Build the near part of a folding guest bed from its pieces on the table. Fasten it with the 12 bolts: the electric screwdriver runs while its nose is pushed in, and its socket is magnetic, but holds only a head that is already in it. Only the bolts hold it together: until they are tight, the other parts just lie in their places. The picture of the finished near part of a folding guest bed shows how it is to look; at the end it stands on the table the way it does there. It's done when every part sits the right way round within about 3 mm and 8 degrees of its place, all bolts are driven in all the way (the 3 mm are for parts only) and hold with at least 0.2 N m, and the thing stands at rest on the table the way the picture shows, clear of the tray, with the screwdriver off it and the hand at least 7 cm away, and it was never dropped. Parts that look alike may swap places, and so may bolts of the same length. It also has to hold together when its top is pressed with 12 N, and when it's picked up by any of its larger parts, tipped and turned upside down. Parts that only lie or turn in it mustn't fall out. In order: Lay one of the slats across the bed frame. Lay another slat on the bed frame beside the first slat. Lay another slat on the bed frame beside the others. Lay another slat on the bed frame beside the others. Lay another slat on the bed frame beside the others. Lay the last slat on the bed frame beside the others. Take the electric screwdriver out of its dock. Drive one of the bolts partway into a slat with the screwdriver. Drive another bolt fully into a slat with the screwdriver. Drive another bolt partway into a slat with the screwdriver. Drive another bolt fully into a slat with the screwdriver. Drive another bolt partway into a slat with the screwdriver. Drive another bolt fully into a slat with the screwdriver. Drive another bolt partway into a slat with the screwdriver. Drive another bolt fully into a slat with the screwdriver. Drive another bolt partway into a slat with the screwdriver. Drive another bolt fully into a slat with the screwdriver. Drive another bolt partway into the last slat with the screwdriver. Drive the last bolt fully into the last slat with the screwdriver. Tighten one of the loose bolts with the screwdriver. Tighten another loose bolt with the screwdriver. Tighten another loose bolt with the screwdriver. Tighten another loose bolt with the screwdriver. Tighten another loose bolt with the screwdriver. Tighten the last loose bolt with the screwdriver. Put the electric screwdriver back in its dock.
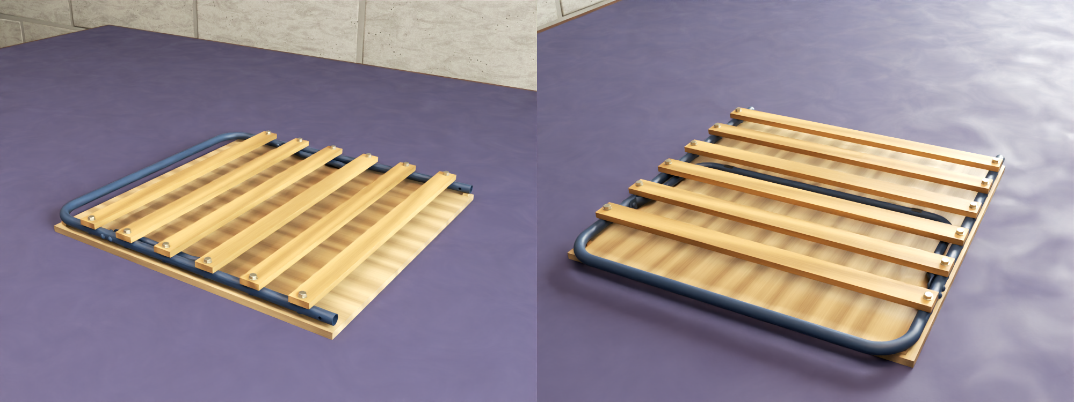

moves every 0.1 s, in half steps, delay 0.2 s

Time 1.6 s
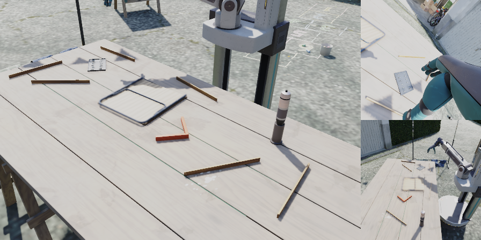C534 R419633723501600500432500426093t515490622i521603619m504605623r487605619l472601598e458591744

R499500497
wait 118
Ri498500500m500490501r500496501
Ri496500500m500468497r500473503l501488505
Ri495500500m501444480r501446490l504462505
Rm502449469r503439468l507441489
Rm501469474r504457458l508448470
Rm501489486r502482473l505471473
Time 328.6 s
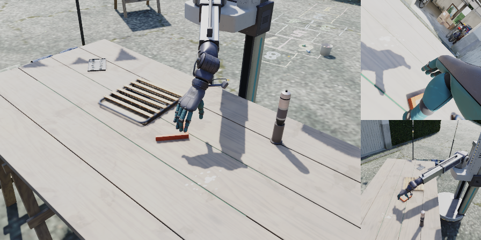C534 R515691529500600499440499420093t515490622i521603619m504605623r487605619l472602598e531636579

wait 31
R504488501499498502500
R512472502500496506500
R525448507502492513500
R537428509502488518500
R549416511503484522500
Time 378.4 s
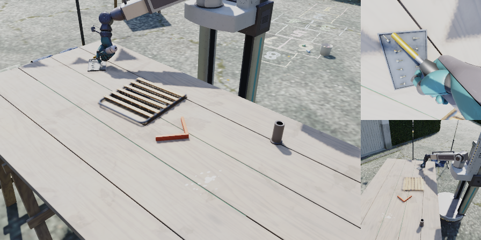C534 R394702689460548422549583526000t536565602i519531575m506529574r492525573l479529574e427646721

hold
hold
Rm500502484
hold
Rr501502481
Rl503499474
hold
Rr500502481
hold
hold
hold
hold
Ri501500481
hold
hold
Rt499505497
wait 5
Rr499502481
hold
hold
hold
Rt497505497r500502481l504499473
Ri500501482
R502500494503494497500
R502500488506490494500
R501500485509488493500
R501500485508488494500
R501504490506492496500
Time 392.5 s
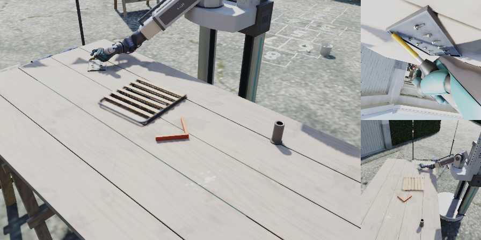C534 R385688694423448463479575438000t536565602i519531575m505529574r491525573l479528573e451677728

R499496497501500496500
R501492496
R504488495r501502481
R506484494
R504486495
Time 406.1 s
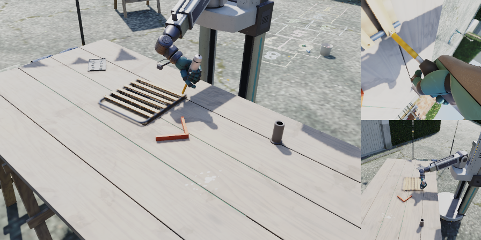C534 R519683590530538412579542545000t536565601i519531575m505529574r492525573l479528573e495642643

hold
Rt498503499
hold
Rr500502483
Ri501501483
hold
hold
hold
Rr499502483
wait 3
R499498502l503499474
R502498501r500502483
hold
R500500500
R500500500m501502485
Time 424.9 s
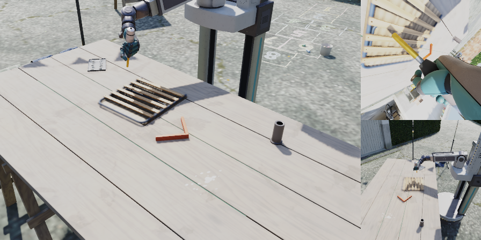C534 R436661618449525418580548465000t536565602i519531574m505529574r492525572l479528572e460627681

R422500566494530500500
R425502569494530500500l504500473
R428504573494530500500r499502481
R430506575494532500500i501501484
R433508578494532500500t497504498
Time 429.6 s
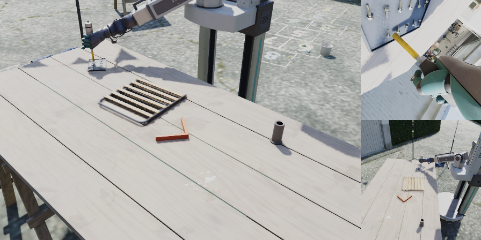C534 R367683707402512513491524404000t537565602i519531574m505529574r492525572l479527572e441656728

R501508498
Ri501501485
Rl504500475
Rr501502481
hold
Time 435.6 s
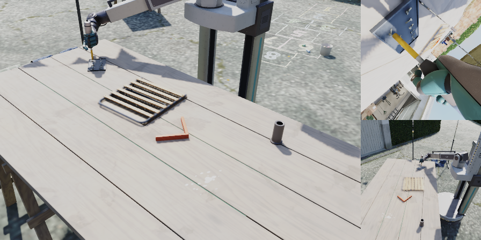C534 R372683697440511421579524443000t536565601i519531574m505529574r492525572l479527572e402658750

R496498511502536501500
R496498511503538499500r499502481
R496498511501538498500
R495498509500538500500
R495500509502538501500m501501493r500502481
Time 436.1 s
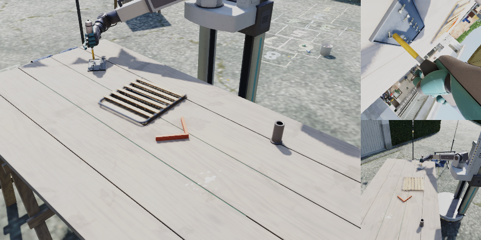C534 R369683701417512445556524421000t536565601i519531574m505529574r492525571l479527572e417657748

R495500507503538499500
R495498509501538498500
R495498509501538498500
R495498509503538499500
R495498509503536499500
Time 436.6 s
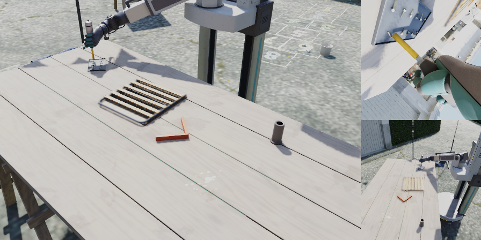C534 R367683705404511475527524407000t536565601i519531574m506529574r492525571l479527572e429657742

R494500506501536498500i501501485
R494500506501534498500
R494500504501528498500
R497500503503520499500m500500494
R498504499501512498500
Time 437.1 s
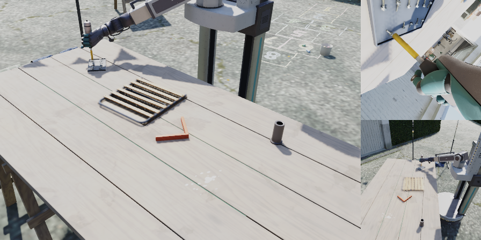C534 R365683709401512506497524403000t536565601i519531574m506529574r492525571l479527572e437656734

R501506498501506498500
R501508498r501502481
R501506498m499500494
R499504497
R499502497500498500500
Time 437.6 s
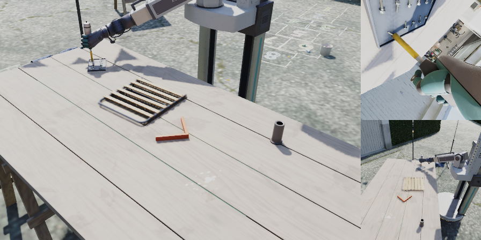C534 R365684710402512513490525404000t536565601i519531574m506529574r492525571l479527572e439657730

R498500493500486500500r500502481
R497500490500476500500m500500494
R495500490499468497500
R498500489499464497500
R498500489500462500500
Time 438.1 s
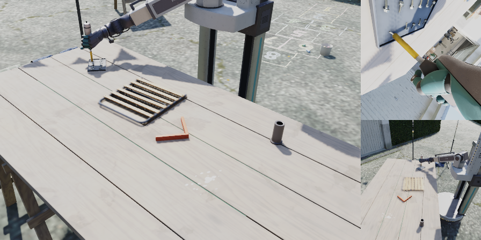C534 R365684708401511502501525403000t536565601i519531574m505529574r492525571l479527572e437657733

R498500487500462500500m501500494
R498500489501462498500
R499500489501462498500
R501500490500462500500
R502500488498462499500
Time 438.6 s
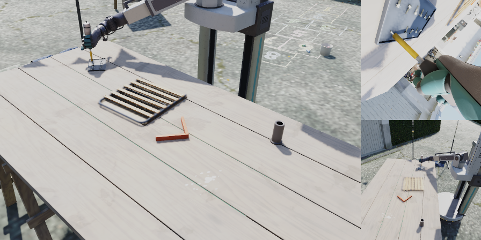C534 R365685704405512470532525409000t536565601i519531574m506529574r492525571l479527572e427658741

R502500488501460498500
R503500491501460498500m500500494
R503500491501462498500
R503500491500462500500
R505500491500462500500
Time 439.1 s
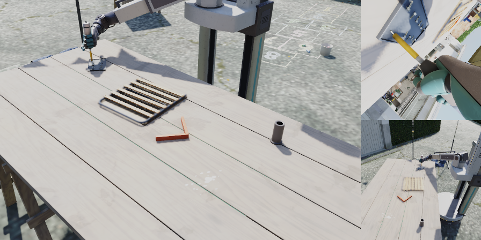C534 R367685701421512440561524425000t536565601i519531574m506529574r492525571l479527572e414659748

R506500494500464500500
R506500494500466500500
R506500494501468498500
R506500494501470498500
R504500495500472500500
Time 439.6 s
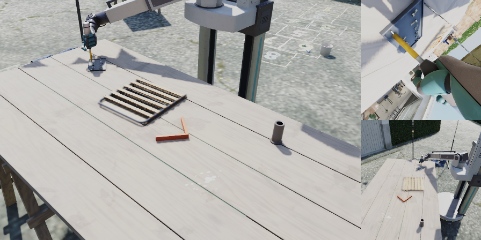C534 R370685698443512419581524447000t536565601i519531574m506529574r492525571l479527571e401660751

R503500497500474500500
R503500497500480500500
R504500499500488500500r499502482
hold
R499500496
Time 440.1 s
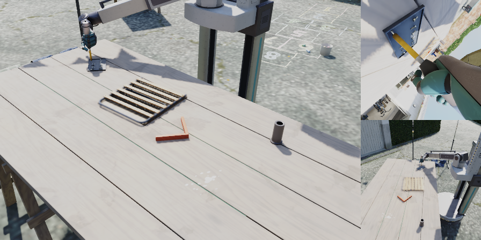C534 R372685698461512408590524465000t536565601i519531574m506529574r492525571l479527571e391660750

R496500492m499500495
hold
R500500500r500502482
Rm500500495
hold
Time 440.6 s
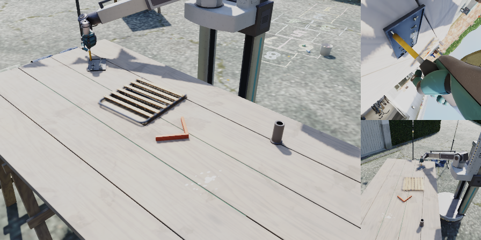C534 R372685697462512408591524466000t536565601i519531574m505529574r491525571l479527571e390660750

hold
hold
Rr501502482
Rm501500495
hold
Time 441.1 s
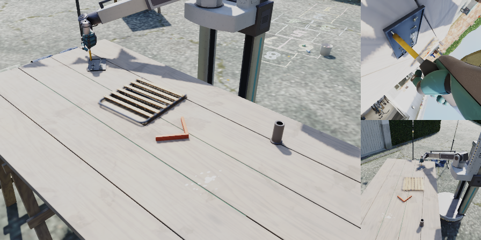C534 R372685697462511408591524466000t536565601i519531574m505529574r492525571l479527571e390660750

hold
hold
hold
Rt498504498r500502482
hold
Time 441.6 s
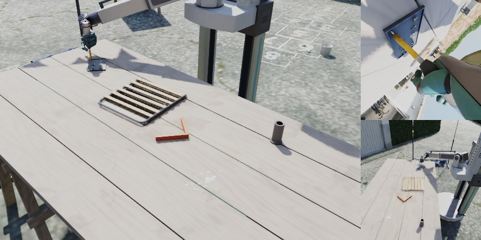C534 R372685697462511408591524466000t536565601i519531574m506529574r492525571l479527571e390660750

hold
Rm500500495
hold
hold
R499498497500502500500
R497490501500510500500
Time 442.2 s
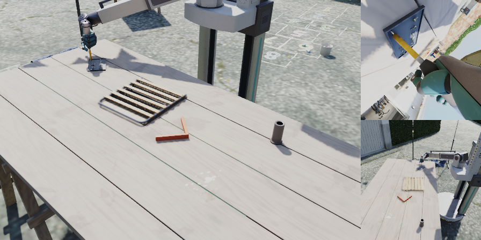C534 R372685697462511408591524466000t536565602i519531574m506529574r492525571l479527571e390660750

R496486505500518500500
R495488509502528501500
R494494511503536499500
R494496511501540498500
R494498511500542500500
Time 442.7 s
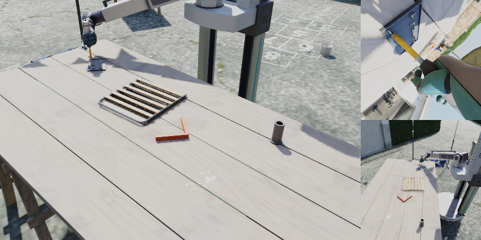C534 R370683699449511415585524452000t536565602i519531574m506529574r492525571l479527571e395659751

R494498513502540501500r499502482
R494498513503540499500
R492498510503540499500m499500495
R493498508503542499500i500501486
R490498509502542501500r500502482
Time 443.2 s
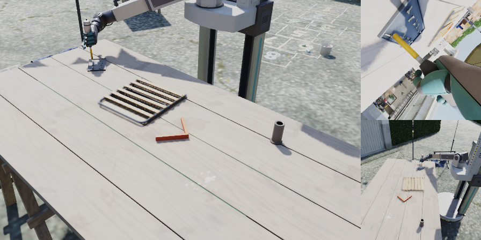C534 R367683703422512438563524426000t536565602i519531574m506529574r491525571l479527571e411658751

R490498509502540501500
R490498509501540498500m500500495
R493498508501538498500
R495498507503530499500
R497500503503522499500m501500495
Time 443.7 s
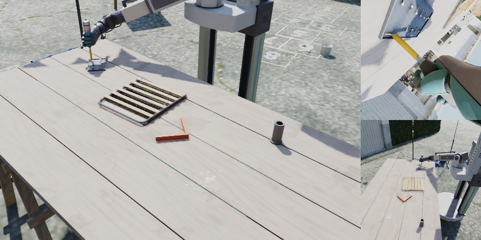C534 R364683706406512469533524409000t536565602i519531574m505529574r491525571l479527571e424657745

R498504499501514498500
R499508497i501501486
R498508499r501502482
R498506499
hold
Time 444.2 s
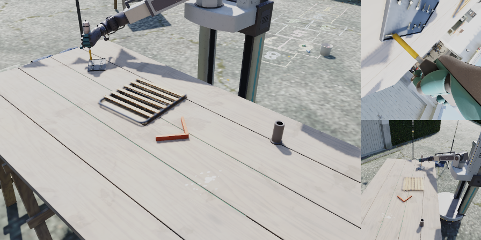C534 R363684708402512483520524405000t536565602i519531574m506529574r492525571l479527571e429657741

R501502496502496501500
R500502494502484501500
R501502490500472500500l504500475
R502502488500464500500
R503500486500460500500r500502482
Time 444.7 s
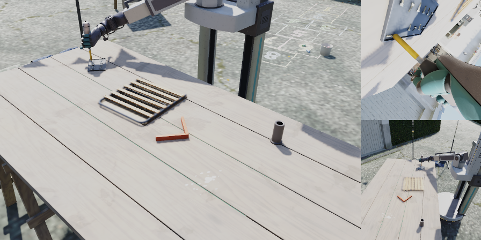C534 R363684707404512476526525407000t536565602i519531574m506529574r492525571l479527571e428658742

R503500486500460500500
R505500487498460499500
R505500487498462499500
R506500489500464500500m500500496
R505500491500466500500
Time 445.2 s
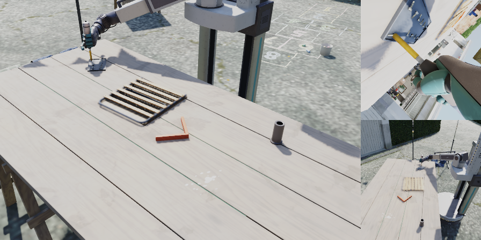C534 R366685703417512445556524421000t536565602i519531574m506529574r492525571l479527571e416659749

R505500491501470498500
R505500493500474500500l504500476
R506500496500480500500
R504500499
hold
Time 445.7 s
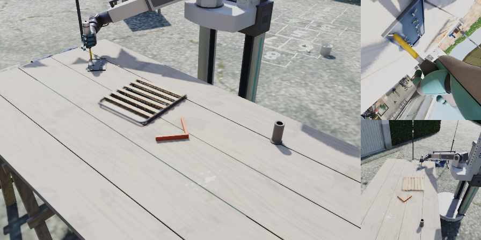C534 R368685701434512426574524438000t536565602i519531574m506529574r492525571l479527571e405659751

R496500494
R494500492
R498500495r499502482
R502500501
Rm499501496
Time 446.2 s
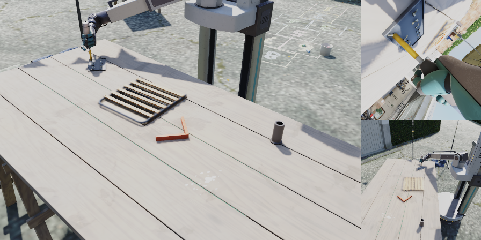C534 R368685700436512424576524440000t536565602i519531573m506529574r492525571l479527571e403659751

hold
hold
Rm500500496
Rr500502482
hold
hold
Rm501500496
Rr501503482
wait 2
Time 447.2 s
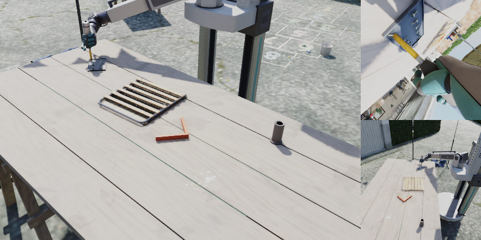C534 R368685700436512424576524440000t536565602i519531574m505529574r491525571l479527571e403659751

hold
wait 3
R501498498r500502482
R503490497504498501500
R506480494507496505500
R513480486515490512500m500500496
